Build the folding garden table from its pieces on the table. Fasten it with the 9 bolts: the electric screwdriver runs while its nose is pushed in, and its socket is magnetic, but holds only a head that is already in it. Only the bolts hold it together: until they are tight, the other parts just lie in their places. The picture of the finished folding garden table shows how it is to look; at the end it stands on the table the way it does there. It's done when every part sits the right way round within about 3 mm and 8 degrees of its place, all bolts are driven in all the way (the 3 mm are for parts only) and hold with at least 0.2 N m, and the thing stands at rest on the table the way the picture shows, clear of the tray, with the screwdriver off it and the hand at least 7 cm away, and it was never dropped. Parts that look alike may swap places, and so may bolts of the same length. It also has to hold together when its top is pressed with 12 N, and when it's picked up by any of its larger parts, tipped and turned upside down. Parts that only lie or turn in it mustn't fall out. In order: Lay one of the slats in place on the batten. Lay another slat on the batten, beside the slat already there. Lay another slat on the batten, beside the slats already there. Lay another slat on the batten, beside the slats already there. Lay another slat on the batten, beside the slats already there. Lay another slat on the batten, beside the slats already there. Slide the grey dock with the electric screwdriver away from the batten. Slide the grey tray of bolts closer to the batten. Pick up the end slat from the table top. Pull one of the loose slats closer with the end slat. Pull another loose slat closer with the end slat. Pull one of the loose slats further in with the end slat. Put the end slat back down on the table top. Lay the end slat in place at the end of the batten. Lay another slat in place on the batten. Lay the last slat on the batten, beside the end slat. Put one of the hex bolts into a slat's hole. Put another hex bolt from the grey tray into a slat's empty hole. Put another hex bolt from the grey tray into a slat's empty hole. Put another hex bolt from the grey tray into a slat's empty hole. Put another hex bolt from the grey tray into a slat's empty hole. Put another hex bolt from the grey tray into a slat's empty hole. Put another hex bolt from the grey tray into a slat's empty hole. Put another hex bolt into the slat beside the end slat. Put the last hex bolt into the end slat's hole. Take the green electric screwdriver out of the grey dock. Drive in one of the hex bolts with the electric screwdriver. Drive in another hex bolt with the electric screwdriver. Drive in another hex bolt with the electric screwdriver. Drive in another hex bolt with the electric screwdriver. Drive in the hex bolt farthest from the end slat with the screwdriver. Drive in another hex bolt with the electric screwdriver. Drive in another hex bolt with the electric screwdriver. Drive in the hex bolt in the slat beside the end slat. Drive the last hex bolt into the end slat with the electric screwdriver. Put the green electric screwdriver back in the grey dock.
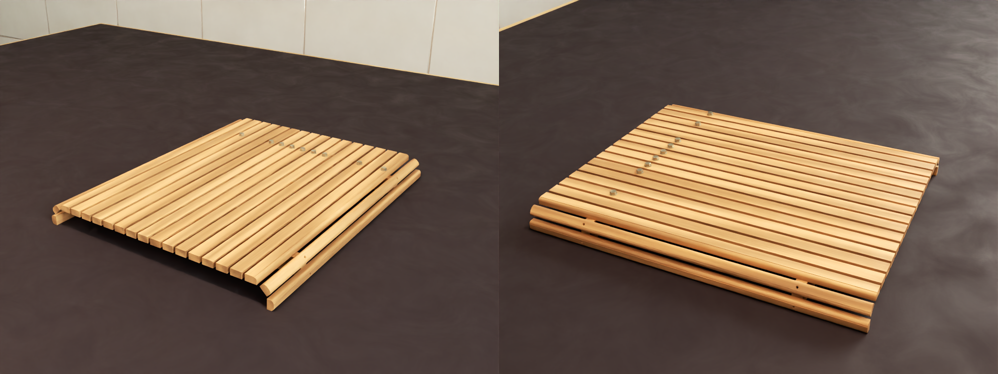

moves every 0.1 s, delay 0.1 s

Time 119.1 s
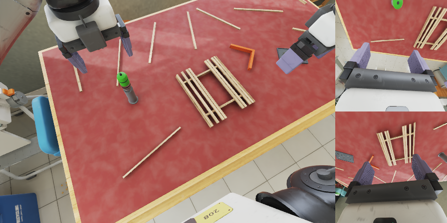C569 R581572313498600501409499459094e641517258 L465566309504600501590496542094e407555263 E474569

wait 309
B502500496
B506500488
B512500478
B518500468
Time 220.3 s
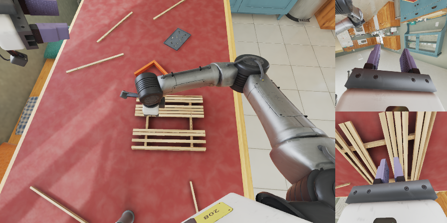C569 R486640304501600501505499600016e566601321 L443555324575537555454469583049e379563227 E474569

hold
hold
hold
R500500500
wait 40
E504500
E518499
E542497
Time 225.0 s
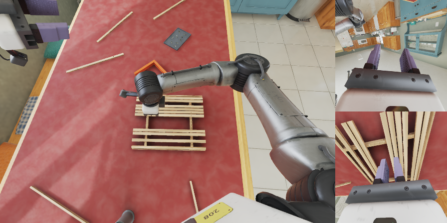C569 R486639304501600501505499600016e566600322 L443555324575537555454469583049e379563228 E474569

E572495
E602493
E628491
E649490
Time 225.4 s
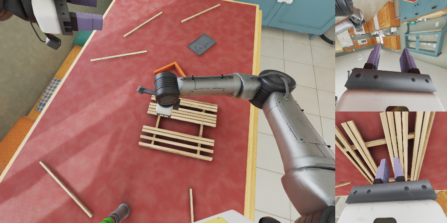C568 R504640307501600501524499597016e585601310 L466555335584537540471469590049e385563253 E488568

E663489
E671488
E670488
E661489
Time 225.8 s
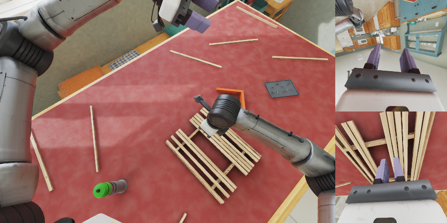C566 R542640292502600500577499564016e609601246 L527555337591537482530469590049e413563318 E526565

E646490
E624491
E597493
E566495
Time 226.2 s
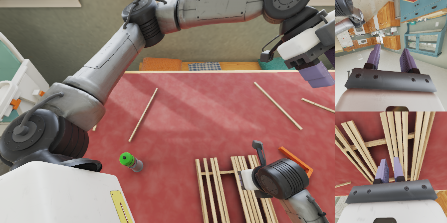C563 R567641256501600499600499503016e591602178 L584557300561537430579469552049e482565356 E563563

hold
hold
hold
hold
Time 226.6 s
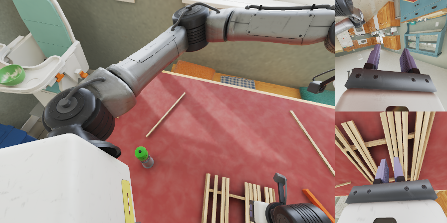C562 R570642234501600499597499475016e572603153 L599558272539537415591469528049e517566354 E576562

hold
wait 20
L499501501501501500500e499496501
L496503503504502497500
L491507506507504492500
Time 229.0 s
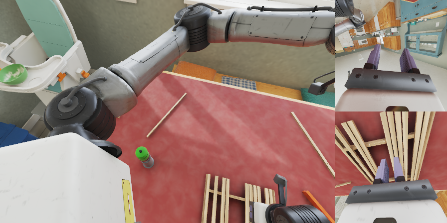C561 R571637234501600499597499475016e572597153 L599553273538538416591467526049e517560355 E576562

L483515512513508485500
L475520518518513479500
L470526524523517474500
L466530527526520471500
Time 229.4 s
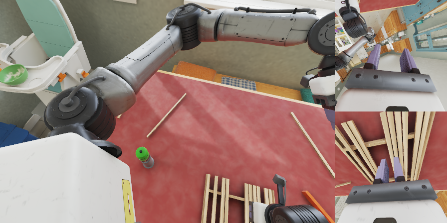C561 R571638234501600499597499475016e572598153 L591561278537546419582443505049e512562359 E576562

L463533528528524470500
L461534529529527471500e466505519
L462534528529528473500
L463532528528529475500
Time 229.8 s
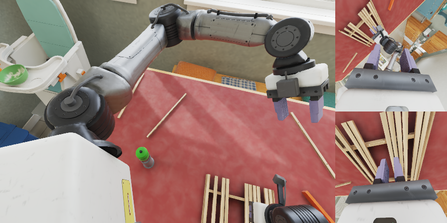C561 R571638234501600499597499475016e572598153 L575575290534562430545423453049e498566367 E576562

L465531527526531477500
L465530528526533479500
L465531528526534480500
L464531527526535482500
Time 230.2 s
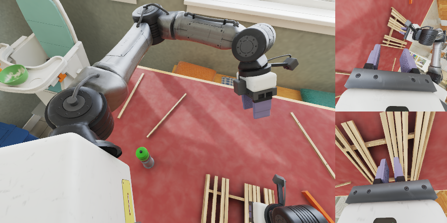C561 R571639234501600499597499475016e572599153 L560588301528577443491443418049e484569373 E576562

L464532528525536484500
L464533528524538486500
L466532529524539487500
L467532530524540489500
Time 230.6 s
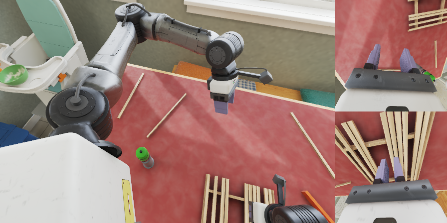C561 R571639234501600499597499475016e572599153 L543604315521590463432486428049e465570377 E576562

L469532532523541492500
L470533534522542494500
L471534535522543496500
L471534535522544498500
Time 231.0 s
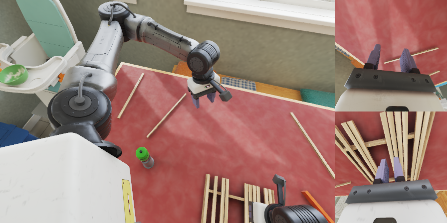C561 R571639234501600499597499475016e572599153 L531616327514597480404509472049e455570377 E576562

L468533531520543500500
L464531524519541502500
L463527517516537503500e474497497
L465523511514532504500
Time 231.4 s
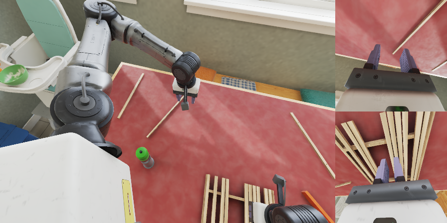C561 R571639234501600499597499475016e572599153 L517629339508600502406507534049e443568376 E576562

L473517507510523504500
L482510504506514503500
L492505502503507501500
L498501501501502500500
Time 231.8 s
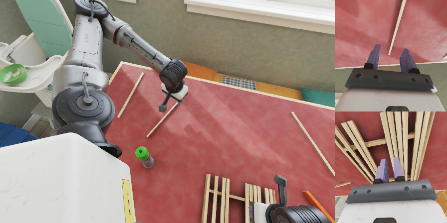C561 R571637234501600499597499475016e572598153 L507634341506599513421497561049e435565375 E576562

hold
hold
L500500500
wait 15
L500502501499500501470
L501508504498500502500
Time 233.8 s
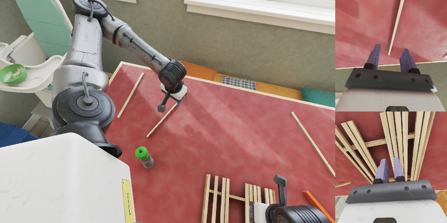C561 R571637234501600499597499475016e572598153 L507634341506599513421497561049e435565375 E576562

L503517507497500503500
L506526511495500504500
L506532513494500505500
L505534512494500504500
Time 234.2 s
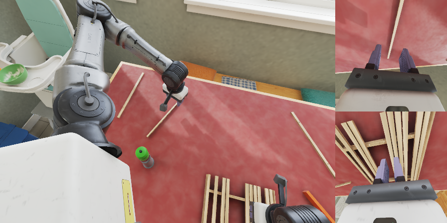C561 R571637234501600499597499475016e572598153 L508641344502600508421497561041e437567375 E576562

L503531508496500503500
L501524504
L500516501
L500509500
